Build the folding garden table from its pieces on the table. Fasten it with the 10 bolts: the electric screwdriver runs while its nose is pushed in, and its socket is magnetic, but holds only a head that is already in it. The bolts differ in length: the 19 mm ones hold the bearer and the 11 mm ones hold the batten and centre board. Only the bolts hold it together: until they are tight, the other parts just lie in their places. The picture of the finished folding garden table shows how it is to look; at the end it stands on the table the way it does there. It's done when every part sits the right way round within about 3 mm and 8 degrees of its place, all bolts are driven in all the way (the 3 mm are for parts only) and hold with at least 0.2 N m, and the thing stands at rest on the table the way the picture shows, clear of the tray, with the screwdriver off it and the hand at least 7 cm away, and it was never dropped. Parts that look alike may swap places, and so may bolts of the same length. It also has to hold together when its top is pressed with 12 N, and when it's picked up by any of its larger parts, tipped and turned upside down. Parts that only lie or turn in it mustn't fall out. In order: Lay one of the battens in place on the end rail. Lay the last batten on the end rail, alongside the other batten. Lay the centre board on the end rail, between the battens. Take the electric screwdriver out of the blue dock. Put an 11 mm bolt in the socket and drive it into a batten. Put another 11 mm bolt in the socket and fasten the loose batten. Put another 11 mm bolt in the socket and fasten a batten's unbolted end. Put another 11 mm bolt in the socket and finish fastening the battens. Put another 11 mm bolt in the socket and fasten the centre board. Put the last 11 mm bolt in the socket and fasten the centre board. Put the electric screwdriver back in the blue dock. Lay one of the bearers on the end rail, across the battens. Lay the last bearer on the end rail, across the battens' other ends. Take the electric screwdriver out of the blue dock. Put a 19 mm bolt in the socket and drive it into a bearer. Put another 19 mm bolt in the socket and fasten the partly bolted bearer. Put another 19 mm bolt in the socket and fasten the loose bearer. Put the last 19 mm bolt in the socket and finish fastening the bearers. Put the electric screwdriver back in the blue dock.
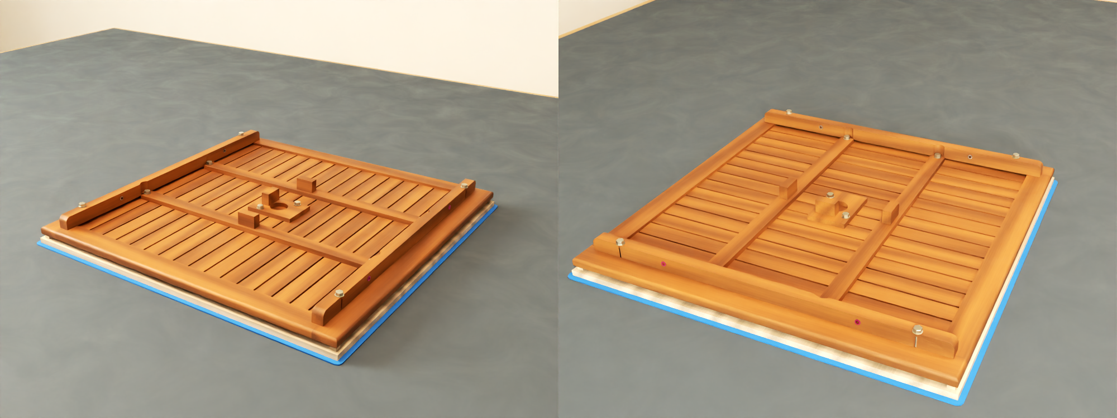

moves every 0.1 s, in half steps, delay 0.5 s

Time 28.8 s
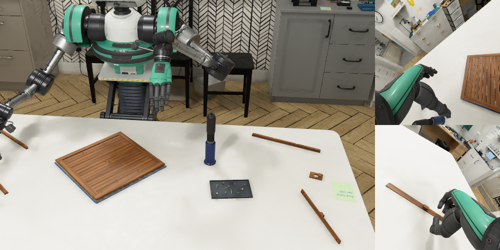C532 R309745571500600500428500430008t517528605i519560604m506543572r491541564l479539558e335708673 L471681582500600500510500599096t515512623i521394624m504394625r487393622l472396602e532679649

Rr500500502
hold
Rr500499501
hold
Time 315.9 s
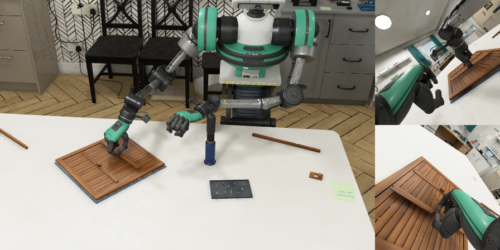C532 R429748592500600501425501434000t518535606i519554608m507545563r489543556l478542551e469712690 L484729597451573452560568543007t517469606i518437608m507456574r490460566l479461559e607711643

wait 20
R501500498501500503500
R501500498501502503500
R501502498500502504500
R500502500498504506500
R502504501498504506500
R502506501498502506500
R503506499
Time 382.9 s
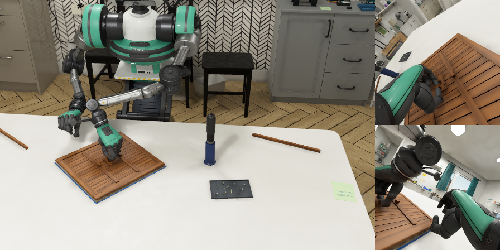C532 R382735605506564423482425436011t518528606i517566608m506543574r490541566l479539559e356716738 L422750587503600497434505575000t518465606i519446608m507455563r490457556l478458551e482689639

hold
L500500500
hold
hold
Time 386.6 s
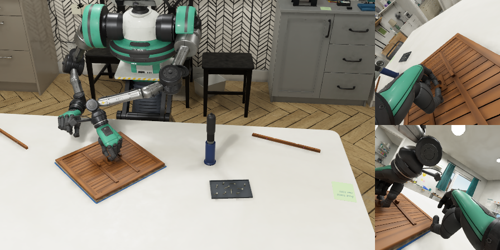C532 R382735605506564423482425436011t518528606i517566608m506543574r490541566l479539559e356716738 L422750587503600497434505575000t518465606i519446608m507455563r490457556l478458551e482689639

hold
hold
hold
hold
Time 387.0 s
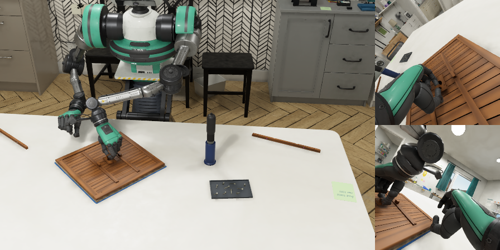C532 R382735605506564423482425436011t518528606i517566608m506543574r490541566l479539559e356716738 L422748587503600497434505575000t518465606i519446608m507455563r490457556l478458551e482688639

hold
hold
hold
hold
Lt501495498
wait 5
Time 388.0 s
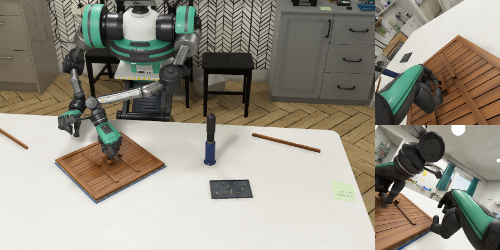C532 R382735605506564423482425436011t518528606i517566608m506543574r490541566l479539559e356716738 L421748587503600497434505575000t518465606i519446608m507455563r490457556l478458551e482688639

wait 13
L500500500499500497500
L500502500499498497500
L500502500499496497500i501505497
L500504500499494497500
L500504500499494497500
L500506500499496497500
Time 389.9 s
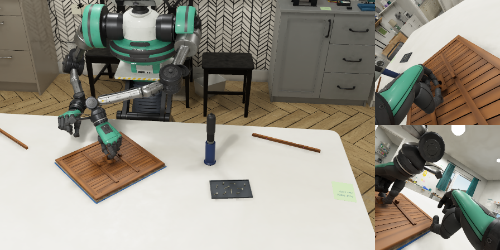C532 R382735605506564423482425436011t518528606i517566608m506543574r490541566l479539559e356716738 L421748587503600497434505575000t518465606i519446608m507455563r490457556l478458551e482688639

hold
L502502501
hold
L500502500
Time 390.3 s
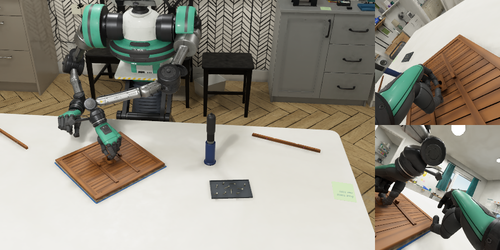C532 R382735605506564423482425436011t518528606i517566608m506543574r490541566l479539559e356716738 L422748587505600496432506573000t518465606i519446608m507455563r490457556l478458551e480688639

L501502498
hold
L502500501
L501500503
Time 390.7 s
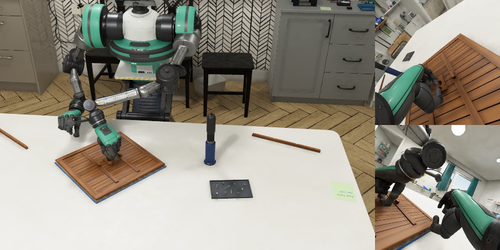C532 R382735605506564423482425436011t518528606i517566608m506543574r490541566l479539559e356716738 L422749587507600496431507572000t518465606i519446608m507455563r490457556l478458551e479688640

L498500503
hold
L497500501
L499500497
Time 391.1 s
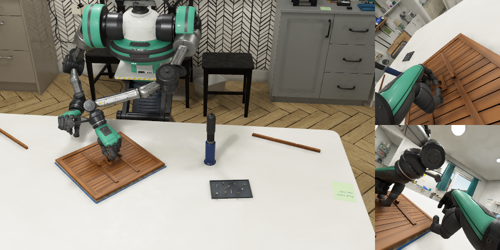C532 R382735605506564423482425436011t518528606i517566608m506543574r490541566l479539559e356716738 L422750586507600496431507572000t518465606i519446608m507455563r490457556l478458551e479688640

hold
L502500497
L503500499
L502500501e503494495
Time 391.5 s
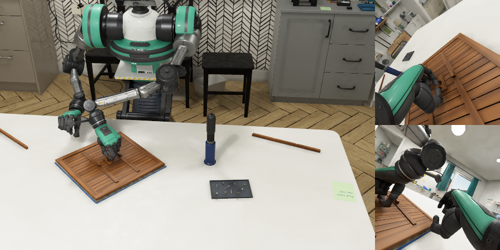C532 R382735605506564423482425436011t518528606i517566608m506543574r490541566l479539559e356716738 L422750587507600496431507572000t518465606i519446608m507455563r490457556l478458551e478688640

L501500503
hold
L500500500
hold
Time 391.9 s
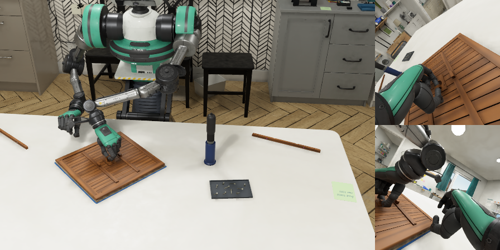C532 R382735605506564423482425436011t518528606i517566608m506543574r490541566l479539559e356716738 L422750586507600496431507572000t518465606i519446608m507455563r490457556l478458551e478688640

hold
hold
hold
L500500500
hold
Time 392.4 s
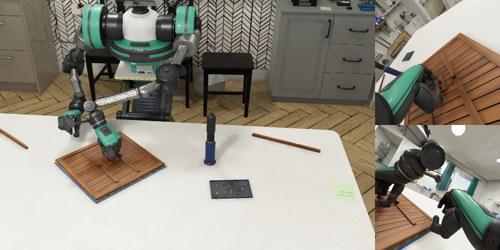C532 R382735605506564423482425436011t518528606i517566608m506543574r490541566l479539559e356716738 L422750587507600496431507572000t518465606i519446608m507455563r490457556l478458551e479688639

hold
L500500500
hold
hold
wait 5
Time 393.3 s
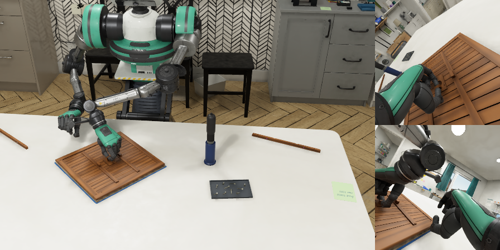C532 R382735605506564423482425436011t518528606i517566608m506543574r490541566l479539559e356716738 L422750587507600496431507572000t518465606i519446608m507455563r490457556l478458551e478688640

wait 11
Li500504498
L500498500t500498499i500502499
L500496500t500501500i501500500
Li500499500
L502496501t500502500i500498500
L502496501t500503500i499497499
L502494501t500505500i499495499m500500501
L500486500t500505500i499491500m500501505r500502504l500502504
L500476500t500502500m500502507r500503507l500503505
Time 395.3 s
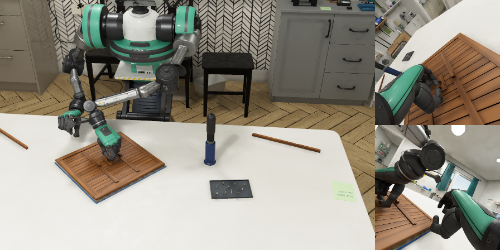C532 R382735605506564423482425436011t518528606i517566608m506543574r490541566l479539559e356716738 L422750587507600496431507572000t518465606i519446608m507455563r490457556l478458551e478688639

L500464500m499502508l500502505
L502460501m499500506r500501505l500501504
L502462501m500499504r500500503l500500503
L500472500m500499502r500500503e504480491
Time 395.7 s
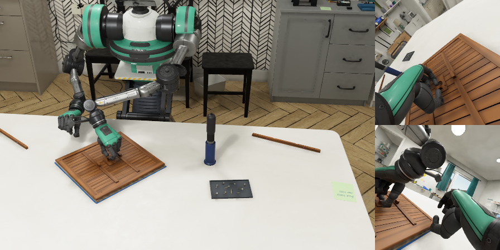C532 R382735605506564423482425436011t518528606i517566608m506543574r490541566l479539559e356716738 L422750587507600496431507572004t518468606i519443608m507455563r490457556l479458551e479687639

L500484500l500500501
Lm500500501
L500498500
hold
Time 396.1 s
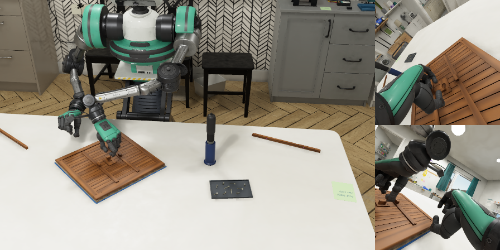C532 R382735605506564423482425436011t518528606i517566608m506543574r490541566l479539559e356716738 L422744587507600496431507572010t518471606i518435608m506457571r490460563l479461557e480685638

hold
L500500500
hold
hold
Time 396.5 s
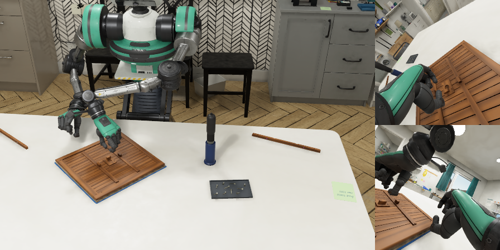C532 R382735605506564423482425436011t518528606i517566608m506543574r490541566l479539559e356716738 L422740587507600496431507572010t518471606i518435608m506456574r490460566l479461559e481683637

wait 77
L503496499502500501500
L509488501506500506500e520490491
L519476503510498514500e542480482
L530462505516496523500
L540452504519496529500
L544444505523496531500e587488483
L544442505524496532500e588476485
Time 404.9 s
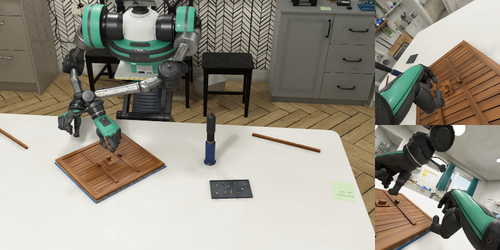C532 R382735605506564423482425436011t518528606i517566608m506543574r490541566l479539559e356716738 L422739587506600497431506572010t518471606i518435608m506456574r490460566l479461559e481683637

L543444507524496532500
L546448506522498536500e586488503
L551456509519500536500
R502498501 L555460507515504536500
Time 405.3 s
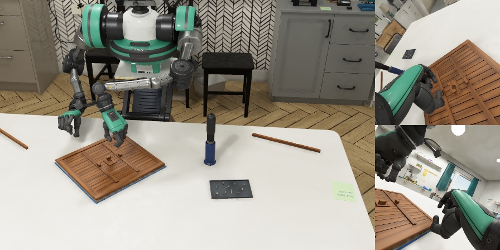C532 R382735605506564423482425436011t518528606i517566608m506543574r490541566l479539559e356716738 L427733588493600506430491571010t518471606i518435608m506456574r490460566l479461559e493680633

L558466509512508536500
L561466509511508538500
L564468508508510539500
L563468505505512537500
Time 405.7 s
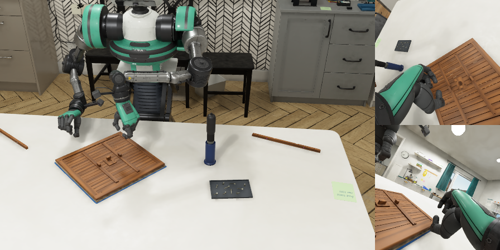C532 R382735605506564423482425436011t518528606i517566608m506543574r490541566l479539559e356716738 L435722590470593520434464566010t518471606i518435608m506456574r490460566l479461559e510677632

L563468505499516535500
L563468505493518533500
L566472505489520531500
L565472502486522529500
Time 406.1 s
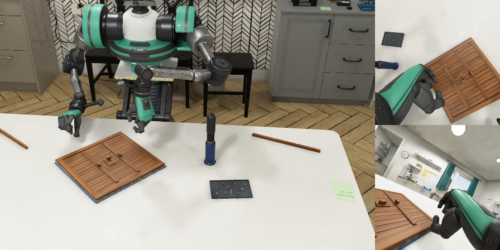C532 R382735605506564423482425436011t518528606i517566608m506543574r490541566l479539559e356716738 L445714592449581529448443564010t518471606i518435608m506456574r490460566l479461559e529679637

L567472500483522527500
L568470499479522525500
L568470494474520519500
L568468491470518514500
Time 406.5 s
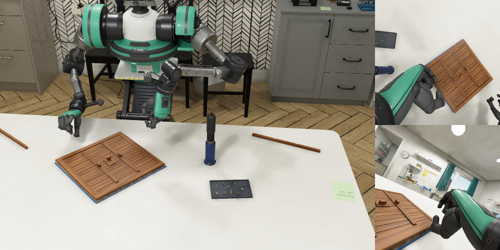C532 R382735605506564423482425436011t518528606i517566608m506543574r490541566l479539559e356716738 L459706593433565536473434570010t518471606i518435608m506456574r490460566l479461559e545681647

L566466490467518510500
L563466491466516504500
L558466488467514500500
L552466486466512494500
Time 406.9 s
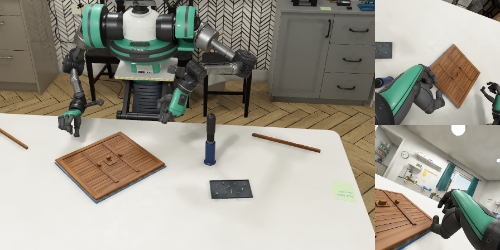C532 R382735605506564423482425436011t518528606i517566608m506543574r490541566l479539559e356716738 L472700593428557539496441580010t518471606i518435608m506456574r490460566l479461559e557680659

L548468481467508488500
L544470481466504483500
L541470481464502482500
L540470483465502480500
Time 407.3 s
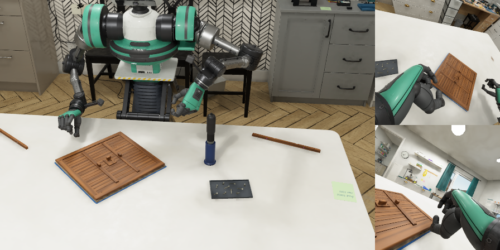C532 R383735605506564423482425436011t518528606i517566608m506543574r490541566l479539559e356716738 L485694591429562533509461592010t518471606i518435608m506456574r490460566l479461559e564676668

L537474483468500479500
L531478482470500476500
L524488482472500473500
L517494480475500469500
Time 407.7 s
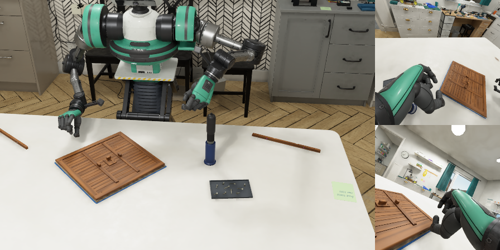C532 R382735605506564423482425436011t518528606i517566608m506543574r490541566l479539559e356716738 L495688587436574521511483598010t518471606i518435608m506456574r490460566l479461559e568672672

L516498482477500466500
L516500482478500464500
L516500482480500465500
L516502482478498467500
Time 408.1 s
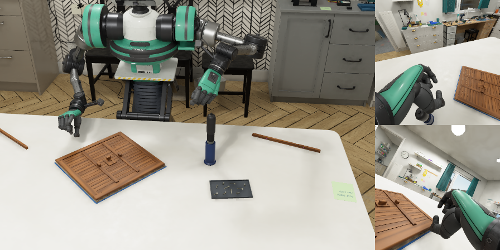C532 R383735605506564423482425436011t518528606i517566608m506543574r490541566l479539559e356716738 L502684583447585505511501599010t518471606i518435608m506456574r490460566l479461559e570668676

L514502483478498467500
L511504486481500471500
L509502489485500479500
L506502494492500487500
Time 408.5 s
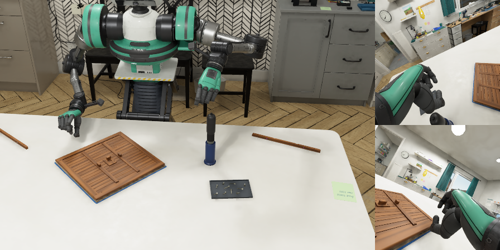C532 R382735605506564423482425436011t518528606i517566608m506543574r490541566l479539559e356716738 L507683578471595489513516598010t518471606i518435608m506456574r490460566l479461559e570668675

hold
L500500500498500499500
hold
hold
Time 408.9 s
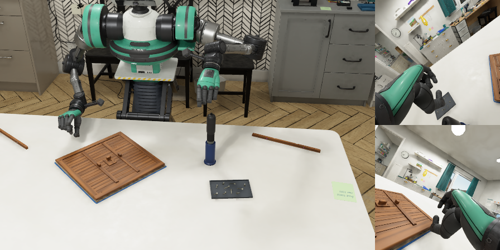C532 R382735605506564423482425436011t518528606i517566608m506543574r490541566l479539559e356716738 L511684575491596475517526595010t518471606i518435608m506456574r490460566l479461559e569668674

hold
hold
hold
B500503500
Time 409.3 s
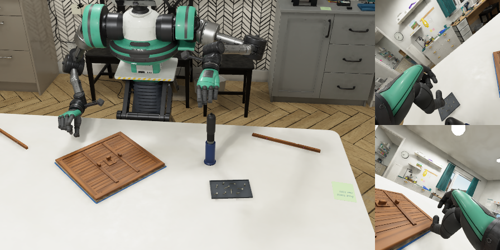C532 R382735605506564423482425436011t518528606i517566608m506543574r490541566l479539559e356716738 L511684574495596473518528594010t518471606i518435608m506456574r490460566l479461559e570668674

B500511500
L503500499 B500523500
B500535501
B500545501
B500551501
L503500499500500500500 B500555501
B501557501
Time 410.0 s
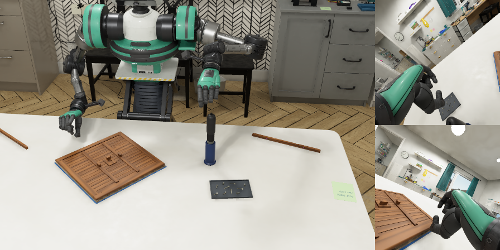C532 R383735605506564423481425436011t518528606i517566608m506543574r490541566l479539559e358716737 L512684574495596472518528594010t518471606i518435608m506456574r490460566l479461559e571668674

B501556501
B500552501
L500500500 B500545501
B500536501
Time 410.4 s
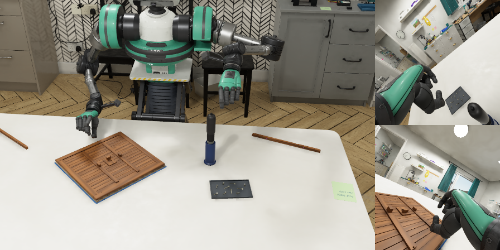C532 R404735603506564423482425436011t518528606i517566608m506543574r490541566l479539559e374716736 L533684572495596472518528594010t518471606i518435608m506456574r490460566l479461559e588668673

B500524501
B500512500
hold
hold
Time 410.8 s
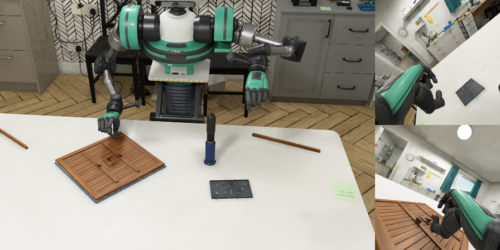C532 R424735600506564423482425436011t518528606i517566608m506543574r490541566l479539559e396716733 L553684570495596473518528594010t518471606i518435608m506456574r490460566l479461559e610668671

hold
hold
hold
hold
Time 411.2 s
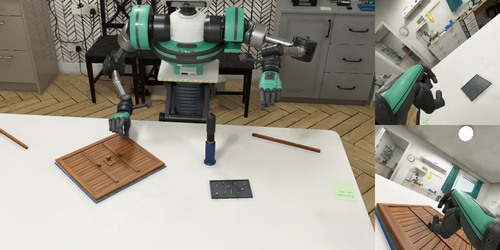C532 R435735600506564423482425436011t518528606i517566608m506543574r490541566l479539559e407716732 L564684569495596472518528594010t518471606i518435608m506456574r490460566l479461559e621668670

hold
hold
hold
hold
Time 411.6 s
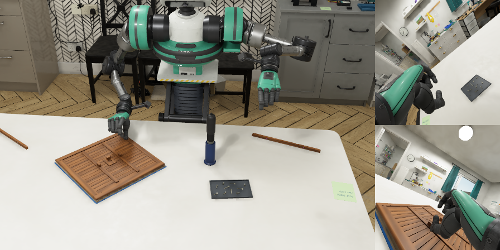C532 R434735600507564423482425436011t518528606i517566608m506543574r490541566l479539559e407716732 L563684569495596472518528594010t518471606i518435608m506456574r490460566l479461559e621668670

hold
hold
hold
hold
hold
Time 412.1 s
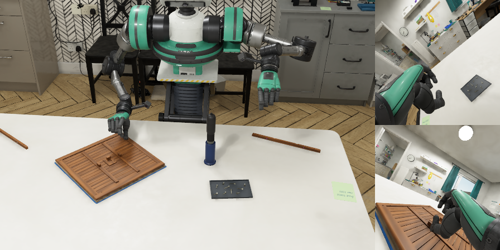C532 R434735600507564423482425436011t518528606i517566608m506543574r490541566l479539559e407716732 L563684569495596472518528594010t518471606i518435608m506456574r490460566l479461559e621668670

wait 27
R506496502499500502500
R518492502498496506500
R537482505494494513500
R560470510490490522500
R577464514487486527500e508506495
R585462512487484532500
R586464510487484535500
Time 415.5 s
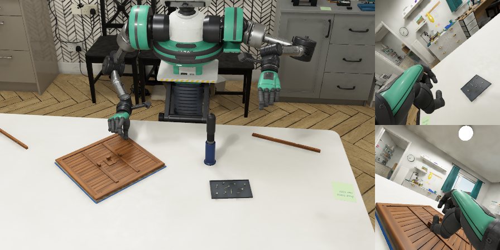C532 R434735600507564423482425436011t518528606i517566608m506543574r490541566l479539559e407716732 L563684569495596472518528594010t518471606i518435608m506456574r490460566l479461559e621668670

R584466509486486536500
R580470509486486536500
R577472509486488536500
R572476511487488535500
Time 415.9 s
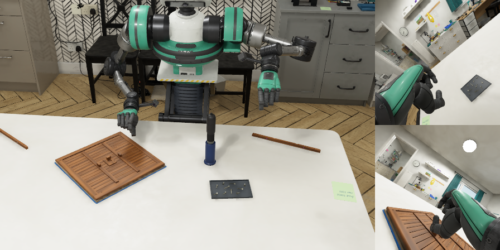C532 R443731601503561421494421439011t518528606i517566608m506543574r490541566l479539559e409717732 L563684569495596472518528594010t518471606i518435608m506456574r490460566l479461559e621668670

R569480511487488535500
R566482509489488536500e501508469
R563486510491490537500
R561488509491490537500
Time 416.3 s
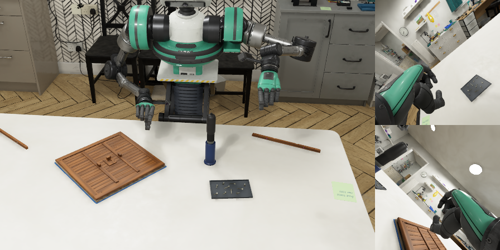C532 R461723603497552415523417449011t518528606i517566608m506543574r490541566l479539559e410720728 L563684569495596472518528594010t518471606i518435608m506456574r490460566l479461559e621668670

R560492510491490537500
R560494510492490538500
R557496511492490538500
R556498510492490538500
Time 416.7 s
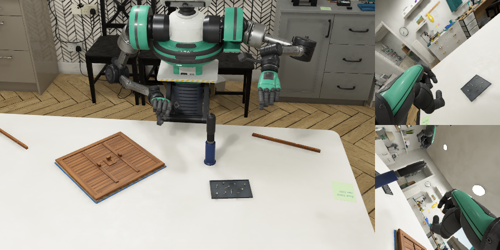C532 R475718605491543410547422458011t518528606i517566608m506543574r490541566l479539559e412722723 L563684569495596472518528594010t518471606i518435608m506456574r490460566l479461559e621668670

R554500509492490538500
R552500508492492538500
R548500507492492538500
R548500507494492539500
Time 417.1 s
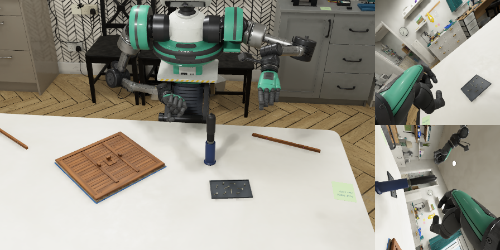C532 R486716607487535407565433466011t518528606i517566608m506543574r490541566l479539559e414724716 L563684569495596472518528594010t518471606i518435608m506456574r490460566l479461559e621668670

R548502507494490539500
R548502507495490537500
R546502506495490537500
R546502506496492540500
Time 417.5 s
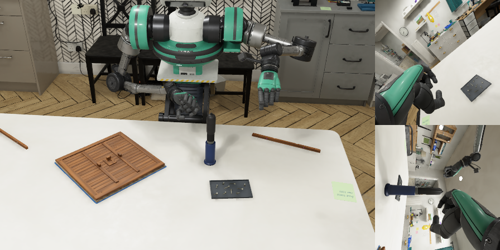C532 R499715608484525404585454474011t518528606i517566608m506543574r490541566l479539559e416726709 L563684569495596472518528594010t518471606i518435608m506456574r490460566l479461559e621668670

R546506506496492540500e519496445
R544506505495490537500
R541504503496490536500
R533504493497492531500
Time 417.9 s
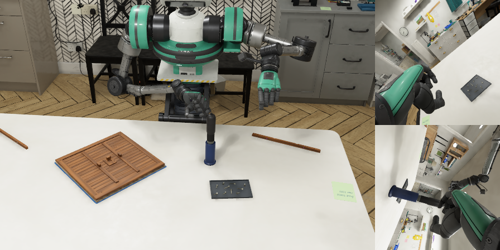C532 R508715610484516403595477481011t518528606i517566608m506543574r490541566l479539559e419726700 L563684569495596472518528594010t518471606i518435608m506456574r490460566l479461559e621668670

R522502476498496522500
R509504463500498512500
R501500465
R497500475
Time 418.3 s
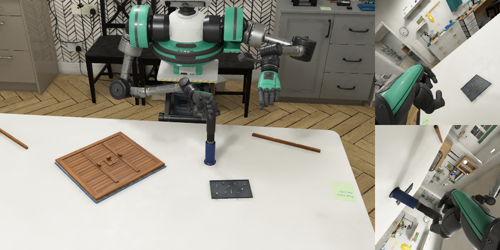C532 R517716611486509401599500486011t518528606i517566608m506543574r490541566l479539559e423726690 L563684569495596472518528594010t518471606i518435608m506456574r490460566l479461559e621668670

hold
hold
hold
hold
